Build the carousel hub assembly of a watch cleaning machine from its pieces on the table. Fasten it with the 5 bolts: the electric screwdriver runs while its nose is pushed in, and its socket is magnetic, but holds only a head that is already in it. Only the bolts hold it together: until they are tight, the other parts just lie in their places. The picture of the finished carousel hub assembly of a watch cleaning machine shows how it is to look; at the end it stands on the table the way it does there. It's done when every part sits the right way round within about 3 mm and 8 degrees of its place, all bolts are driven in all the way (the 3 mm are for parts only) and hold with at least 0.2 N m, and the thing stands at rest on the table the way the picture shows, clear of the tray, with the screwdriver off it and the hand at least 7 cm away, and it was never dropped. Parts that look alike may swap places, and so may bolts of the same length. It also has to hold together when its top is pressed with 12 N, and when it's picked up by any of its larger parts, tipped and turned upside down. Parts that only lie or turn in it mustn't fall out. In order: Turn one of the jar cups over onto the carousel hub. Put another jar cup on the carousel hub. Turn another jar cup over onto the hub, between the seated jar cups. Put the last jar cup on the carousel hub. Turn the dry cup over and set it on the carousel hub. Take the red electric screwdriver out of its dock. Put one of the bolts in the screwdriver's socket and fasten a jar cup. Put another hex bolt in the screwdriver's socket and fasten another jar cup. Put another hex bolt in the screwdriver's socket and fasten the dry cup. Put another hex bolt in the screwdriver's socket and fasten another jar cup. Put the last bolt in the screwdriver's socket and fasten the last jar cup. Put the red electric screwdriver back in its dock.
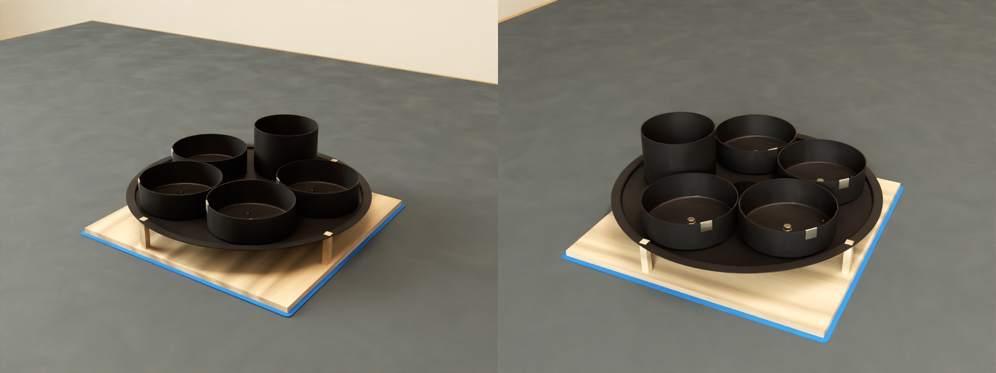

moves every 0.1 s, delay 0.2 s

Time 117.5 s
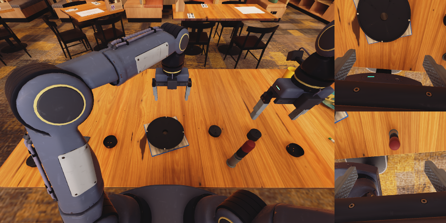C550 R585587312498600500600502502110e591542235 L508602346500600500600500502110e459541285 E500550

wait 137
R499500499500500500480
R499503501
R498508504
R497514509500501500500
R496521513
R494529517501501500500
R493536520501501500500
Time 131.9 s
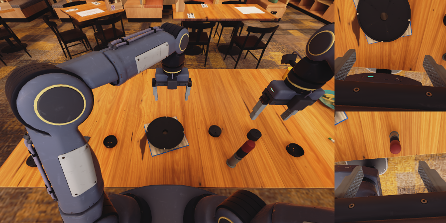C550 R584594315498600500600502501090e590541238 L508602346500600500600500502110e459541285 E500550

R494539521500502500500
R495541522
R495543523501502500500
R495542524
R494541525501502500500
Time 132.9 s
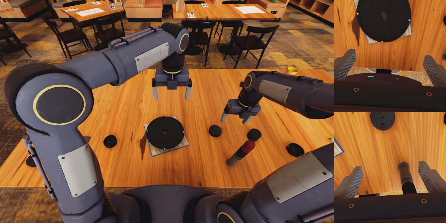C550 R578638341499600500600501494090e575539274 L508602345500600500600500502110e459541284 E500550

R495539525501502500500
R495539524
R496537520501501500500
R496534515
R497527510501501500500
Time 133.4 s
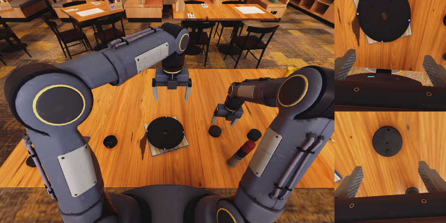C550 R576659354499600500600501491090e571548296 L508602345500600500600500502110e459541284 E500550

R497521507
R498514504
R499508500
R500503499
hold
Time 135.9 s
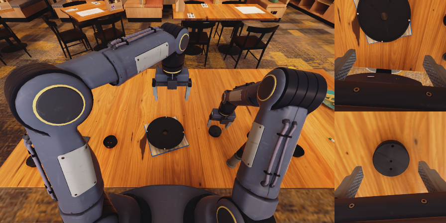C550 R575671357499600501600501490090e570554304 L508602345500600500600500502110e459541284 E500550

R501518498500499500500
R500519499
R500517499
R499514499
R499511498
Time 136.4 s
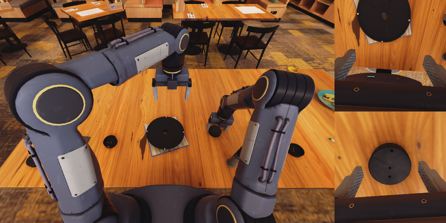C550 R576679357499600500600501491090e570559309 L508602345500600500600500502110e459541284 E500550

R499507499
R499504499
hold
hold
R499499499500500500460
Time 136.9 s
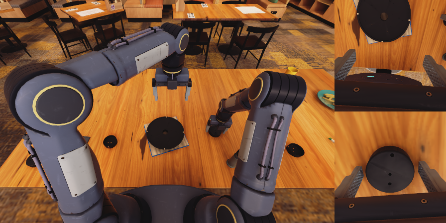C550 R576683357499600501600501491090e570561311 L508602345500600500600500502110e459541284 E500550

R499499499500500500460
R499499499500500500460
hold
R500499499
R500499499500500500460
R500499499500500500490
R500499499500500500490
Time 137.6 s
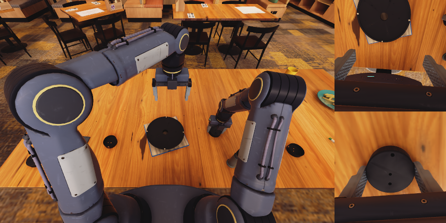C550 R576683357499600500600501491072e570561311 L508602345500600500600500502110e459541284 E500550

R500499499500500500490
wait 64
R499498500 L499500499500500499486
R499496500 L499501498500501497500
R499494499 L498503498501502495500
R500491498 L498505497501503493500
R500487498 L497507497501504491500
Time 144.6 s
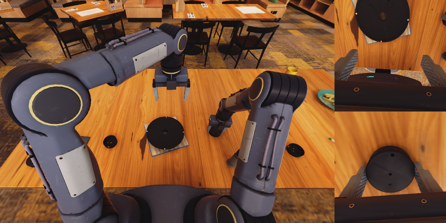C550 R576682357499600500600501491072e570560310 L507603345504600500600496500096e457540283 E500550

R499483499 L496508497501505489500
R496480499500501501500 L495508496502506486500
R492478497500502504500 L494510496502507483500
R486476495500504508500e505489486 L493513496503508480500
R478474494499506513500 L493514496503509479500
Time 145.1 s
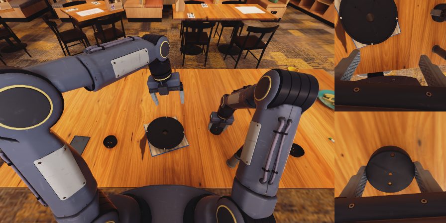C550 R574674356496600500599504490072e571555305 L506608344526596501596474490096e446539279 E500550

R469475493498508517500 L493513495504509479500
R463477491497510522500 L493513494505509478500
R457479490496512525500 L492513494506508477500
R454479489495513528500 L491513495506507478500
R452480489493512529500 L491512495507507478500
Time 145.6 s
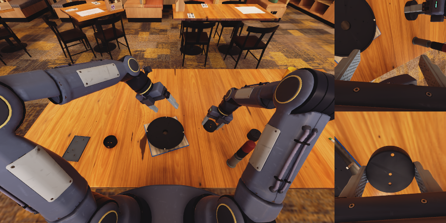C550 R558661352464593499590535473072e578551297 L502616342562578502576440473096e432540276 E500550

R453479488492512529500 L491513495508507478500
R454478488491511529500 L491512496508506478500
R453475488490510529500 L491511495508506478500
R452473488489509529500 L490511494509505478500
R453472488489507528500 L491510495509504479500
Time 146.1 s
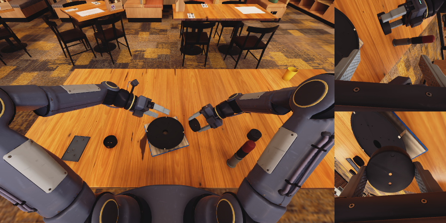C550 R533650346422563499555567449072e587554296 L497623340588547503544421456096e421547281 E500550

R454471487488506529500 L492510495509503480500
R457472487487505528500 L494509495508503482500
R461474487488504526500 L495508496507502484500
R467478489490503522500 L496506496507501486500
R475482491492502517500 L499504497506501487500
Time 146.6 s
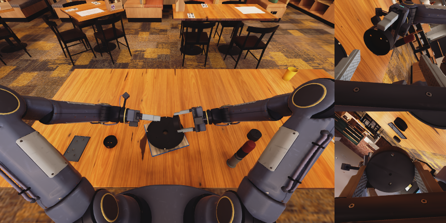C550 R510636340402519499514570430072e592561301 L494628338599515503514420442096e410560292 E500550

R484487494494501511500 L504504497504501490500
R491492496497500507500 L509503498502501494500
R496496497 L513501498
L515499499
L515499499
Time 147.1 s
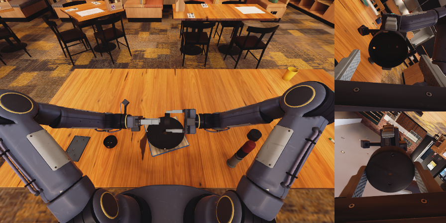C550 R502630338400500500500565424072e593566306 L496630337600499502501423437096e406569298 E500550

L514499499
L512500499
L510500498
L506499498
L504499499501500500460
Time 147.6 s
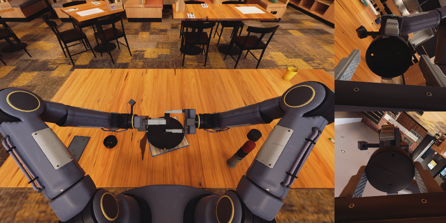C550 R502630338400500500500565424072e593566306 L503630337600499502501422437096e408570301 E500550

L502499499501500500460
L501499499500500500460
L500499499
L500499499500500500460
L500498498500500499460
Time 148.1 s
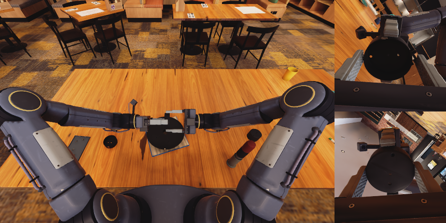C550 R502629337400499500500565424072e593566306 L504630337600500502501423437073e409570302 E500550

L500498498500500499490
L500498498500500500490
L500498498500500500490
hold
hold
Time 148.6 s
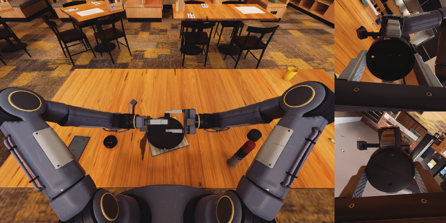C550 R502629337400499499500565424072e593566306 L504630337600500502502423437072e409570301 E500550

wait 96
R501501500500501499518
hold
hold
hold
hold
hold
hold
hold
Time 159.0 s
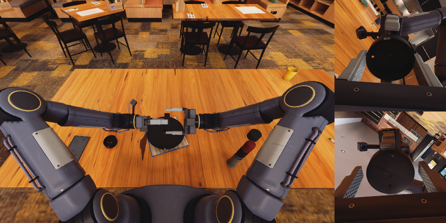C550 R502630338400500500500565424090e593566306 L504630337600500502501422437072e409570301 E500550

R501499499
R503499499 L498500499
R506500499e499499500 L496500499
R510500499 L493500499
R514499499 L491502501500500503500
R519499500501500500500 L490505503500500507500
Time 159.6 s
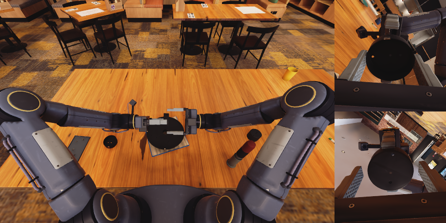C550 R504630338400500500500565424090e593565305 L503630337600500502501422437072e408570301 E500550

R524499501503500498500 L492509505500501513500
R529501501506499496500 L493515509500500519500
R534502503510498494500 L493520512499500525500
R539505506513498492500 L493525515499500531500
R544505507517497489500 L493526518499499536500
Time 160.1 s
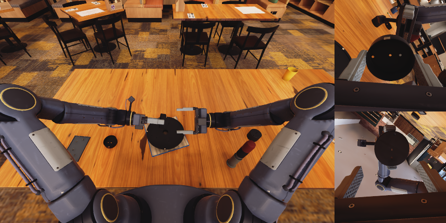C550 R518631339400505499504571430090e596563300 L498637341596527502522425438072e414562297 E500550

R549505507519497487500 L492527520499499538500
R550506508520496487500 L490526520499499538500
R550507509521495486500 L489525520499499538500e557486505
R551507509521493486500 L490524520500498537500
R551506509520492486500 L490523518500498536500
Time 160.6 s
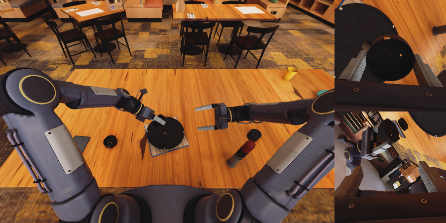C550 R543634344404528499526587459090e599559292 L493651352559581500565453440072e437551298 E500550

R552506508520492486500 L489523516500499534500
R552506505519491486500 L490522513500499528500
R552505503518489486500 L492519509500499521500
R552504501518488486500 L494517505500499515500
R550503499518488486500 L496513501500500508500
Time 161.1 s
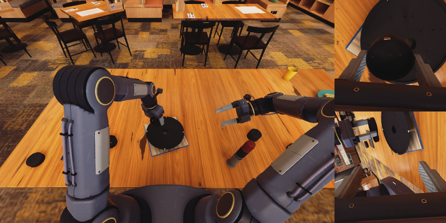C550 R574637348416554498554584502090e602559289 L487663360505600500582496443072e465553302 E500550

R550503497517487486500 L498509499
R550504495516486486500 L499504498
R552507492515485486500 L500502498
R552509489514484486500
R552511488514483486500
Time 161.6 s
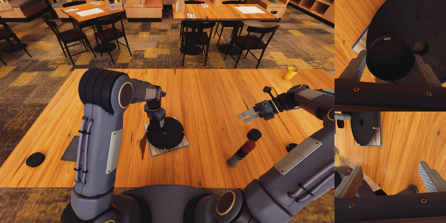C550 R602640346433574499567562540090e606561287 L487666360501600500582499442072e470556304 E500550

R551514488513483486500 L499499499
R551517488512482486500
R549517487511482486500
R550517486510481486500
R551517485509480485500
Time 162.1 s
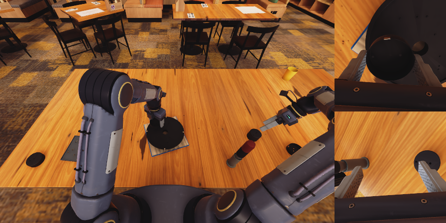C550 R630649340454589499560533573090e611565285 L487666360501600500582499442072e470556304 E500550

R550516486508480485500
R549515486507480486500
R551514486507479486500
R550513487505480486500
R548514488504480486500
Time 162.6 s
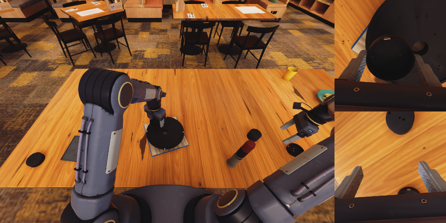C550 R655657334476597499537511592090e616570284 L487666360501600500582499442072e470556304 E500550

R543516489503481487500
R537518490503484489500
R527517493502488491500
R517515495502492494500
R509512497501495496500
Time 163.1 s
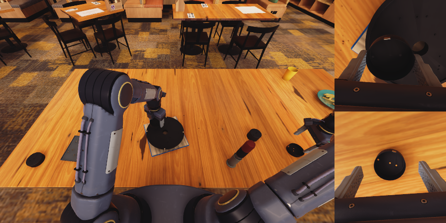C550 R676665329497600499508501600090e621577283 L487666361501600500582499442072e470556304 E500550

R503508498
R500504499
hold
hold
hold
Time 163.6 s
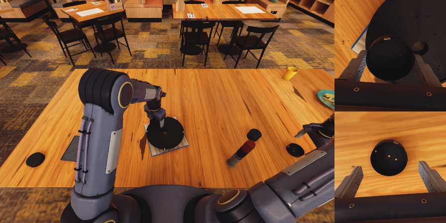C550 R679670329500600500504500600090e622579283 L487666361501600500582499442072e470556304 E500550

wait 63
R499499499
hold
hold
hold
hold
hold
hold
hold
hold
hold
hold
hold
hold
hold
hold
hold
hold
hold
hold
hold
hold
hold
hold
hold
hold
hold
hold
hold
hold
hold
hold
hold
hold
R499501499
R499504499 L499501500
R499509498500501500500 L499502500
R499514498 L499503500501500500500
R499517498500501500500 L499505500
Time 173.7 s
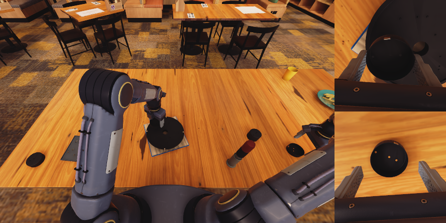C550 R679673328500600500505500600090e623580284 L487667361501600500582499442072e470556305 E500550

R499517497500501500500 L499508500501501500500
R499515498 L499511500
R499512499 L499512499
R499508499 L499511499
R500505499 L500507499
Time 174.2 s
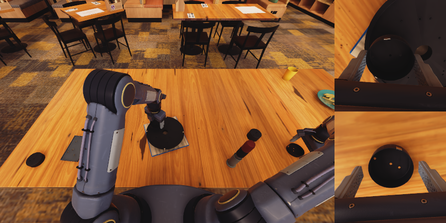C550 R679681328500600500506500600090e624585285 L487672361501600501581500442072e471558307 E500550

R500502499501501500460 L500504500
R499500499501501500460 L499502501
R499498499500500500460 L498501500
R499498499 L498501498
R499499499500500500460 L498501497
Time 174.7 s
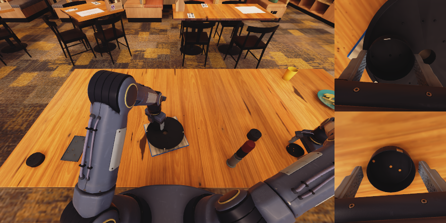C550 R679683328500600501507499600081e625585285 L487675362501600501581500442072e471560308 E500550

R499499498500500500490 L499501496
R499499498500500500490 L500502496
R499499499500500500490 L501502498
L500502500
L499502501
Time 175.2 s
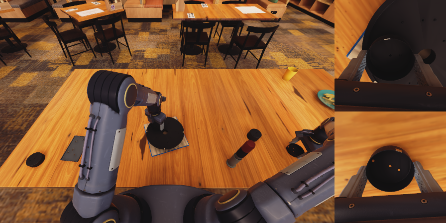C550 R679682328500600500506500600073e625585285 L487675361501600502581500442072e471560308 E500550

hold
L499502499
L499502498
hold
hold
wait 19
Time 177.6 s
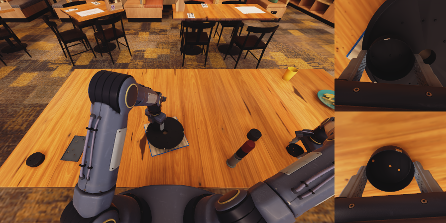C550 R679682328500600500506500600072e625586285 L487675361501600502581500442072e471560308 E500550

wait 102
Le505502500
L499500499
L499500499500500500514
L499500499500500500507
hold
hold
hold
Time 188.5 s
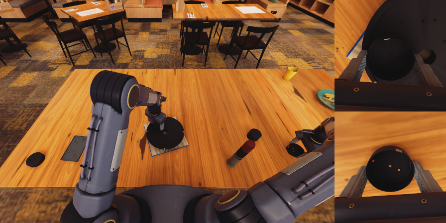C550 R679682328500600500506500600072e625585285 L487675361501600502581500442072e473560308 E500550

L499499499
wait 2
R499498499 L500498499
R499496499 L500495499
R499493499 L500491499
R499489499 L499486499
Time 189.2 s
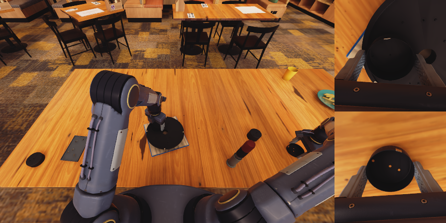C550 R679682328500600500506500600072e625585285 L487675361501600502581500442079e472559307 E500550

R499485499 L498482499
R498481500 L497478499
R493479501500502500500 L493478497500499500511
R486478502500504500500 L486479495500497500500
R477478503500506500500 L476485492500495500500
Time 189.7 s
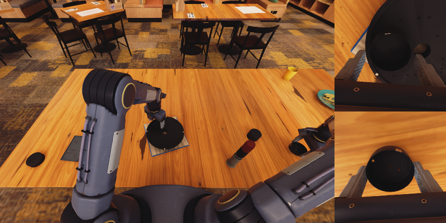C550 R678675328500600500507500600072e623580283 L486666361501600502581500442079e470554303 E500550

R468478504500508500500 L467489490500494500500
R461479504500510500500 L459494488500493500500
R456479506500511500500 L453498486500491500500
R453478507500512500500e473470500 L450501483500491500500
R452478506500513500500 L449503482500491500500
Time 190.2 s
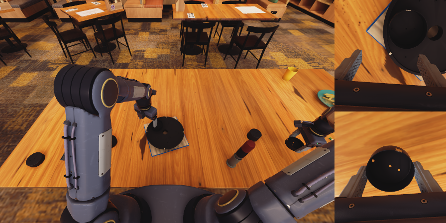C550 R663665330500600501521499598072e613565281 L471660356501600502587500450090e460548297 E500550

R452479505500513500500 L451502482499491500500
R451479506500513501500 L450501482499490500500
R452480507500512501500 L450499483500490500500
R455480507500512501500 L451499484500491500500
R454480507500513500500 L450500483500491500500e481497493
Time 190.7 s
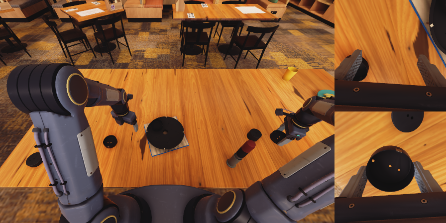C550 R639654334500600501543499590072e600552278 L446661347501600501594500466090e447545292 E500550

R453480508500513500500 L450500483500491500500
R452482508500512500500 L452501484500490500500
R452484508500512501500 L452501485500490501500
R452487508500513501500 L452501485500491501500
R452490509500513500500 L450500484500491500500
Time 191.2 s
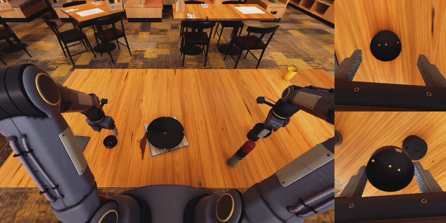C550 R614645338500600501562499578072e591544274 L420662338501600501599499483090e437545289 E500550

R452495508500512500500 L450500484499491500500
R449499507500512501500 L450500484499491500500
R450502506500513501500 L451500485500491500500
R451504506500513500500 L451501485500491500500
R452506507500512500500 L450501485500490501500
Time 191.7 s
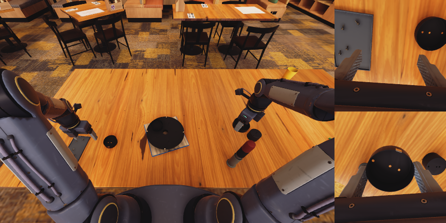C550 R585642342499600501580500560072e586542275 L392662329501600501600499502090e426547287 E500550

R452510508500512501500 L450501484500490501500
R452512507500513501500 L450500483500491500500e482513506
R452514506500513500500 L451500482500491500500
R452514505500513500500 L450499484500491500500
R451513506501513501500 L451500485500490500500
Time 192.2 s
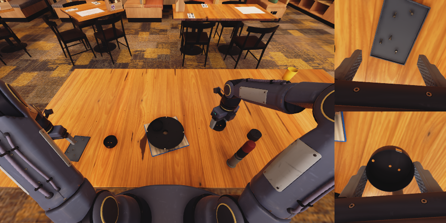C550 R562647345499600500591501542072e578544285 L368663322501600501599499517090e416554289 E500550

R452513507501513501500 L452501486500491500500
R452515507500513500500 L453501484500491501500
R453516507500512500500 L457503485500492501500
R455516506501512500500 L465507488500493500500
R460515506501511501500 L474510491500495500500
